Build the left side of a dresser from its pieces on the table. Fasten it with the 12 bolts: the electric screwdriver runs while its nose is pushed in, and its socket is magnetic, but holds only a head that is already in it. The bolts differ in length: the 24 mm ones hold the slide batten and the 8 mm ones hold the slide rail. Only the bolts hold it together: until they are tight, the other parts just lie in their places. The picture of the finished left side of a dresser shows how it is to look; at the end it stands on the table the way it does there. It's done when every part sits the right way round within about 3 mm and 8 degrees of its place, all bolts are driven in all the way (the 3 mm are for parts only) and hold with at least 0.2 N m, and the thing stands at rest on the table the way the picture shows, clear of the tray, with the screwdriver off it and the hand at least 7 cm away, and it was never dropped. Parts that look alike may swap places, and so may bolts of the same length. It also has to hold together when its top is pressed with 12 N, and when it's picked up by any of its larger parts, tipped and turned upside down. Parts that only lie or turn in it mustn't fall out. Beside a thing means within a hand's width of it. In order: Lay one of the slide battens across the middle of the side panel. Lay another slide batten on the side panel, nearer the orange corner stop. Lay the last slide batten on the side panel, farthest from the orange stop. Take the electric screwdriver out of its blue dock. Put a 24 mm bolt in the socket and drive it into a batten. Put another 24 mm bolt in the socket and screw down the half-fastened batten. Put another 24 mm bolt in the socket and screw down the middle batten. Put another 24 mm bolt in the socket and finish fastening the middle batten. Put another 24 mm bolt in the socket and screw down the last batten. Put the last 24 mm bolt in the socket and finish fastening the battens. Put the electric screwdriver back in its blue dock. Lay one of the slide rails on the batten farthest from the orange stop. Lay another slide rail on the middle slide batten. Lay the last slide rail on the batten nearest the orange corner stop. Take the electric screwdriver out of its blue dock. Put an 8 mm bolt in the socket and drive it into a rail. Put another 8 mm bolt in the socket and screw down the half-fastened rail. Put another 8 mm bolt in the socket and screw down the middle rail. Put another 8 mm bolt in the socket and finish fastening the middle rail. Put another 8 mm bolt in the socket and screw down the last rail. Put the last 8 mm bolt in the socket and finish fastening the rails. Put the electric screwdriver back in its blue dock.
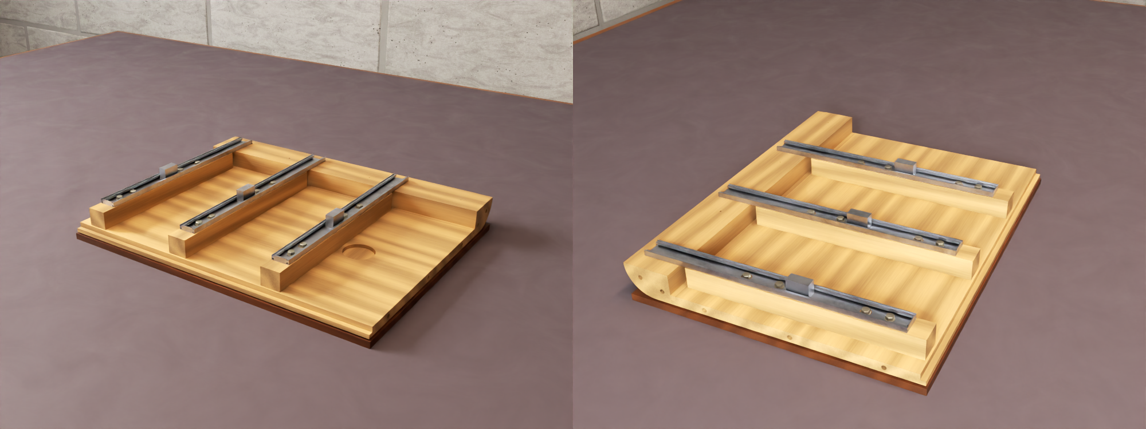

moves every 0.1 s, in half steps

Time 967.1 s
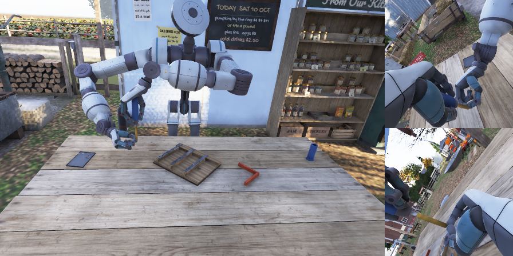C525 R441645511600503491491519402000t523550633i528566635m509555583e335587625 L439611511513599491595490530022t521469653i534426654m509427654e569566539

L500502500
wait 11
Rt502504498
hold
hold
hold
hold
hold
hold
hold
L499502502
L499504502
L497506503
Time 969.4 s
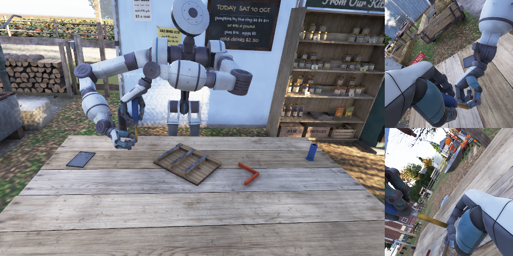C525 R441645511600503491491519402000t523551633i528566635m509555583e335588625 L439611511513599491595490530022t521469653i534427654m509427654e569566539

Rt503504498 L497506503
L497508501e500500500
L498510499
L498510499
L497510501
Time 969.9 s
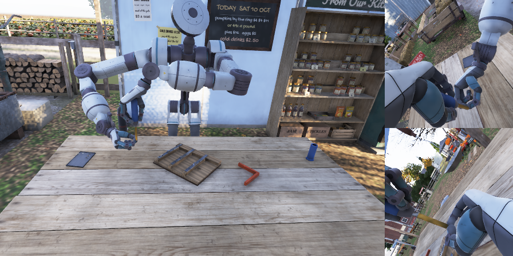C525 R440645511600503491491519402000t522551633i528566636m509555583e335588625 L438612511514599491595490530022t521469653i534427654m509427654e568566538

Li497513495
Lt502474493
hold
Li498513495
hold
